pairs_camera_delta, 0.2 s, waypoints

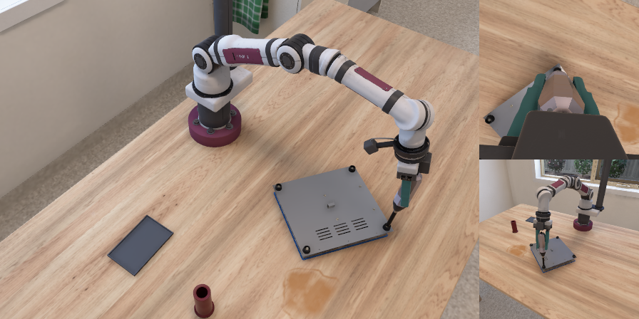R 389 83 972, 22 69 69, -40 71 -58, 33. Camera 986, 1 -63 -77

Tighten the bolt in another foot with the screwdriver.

position x=-2 y=-1 z=+0 grip=-33
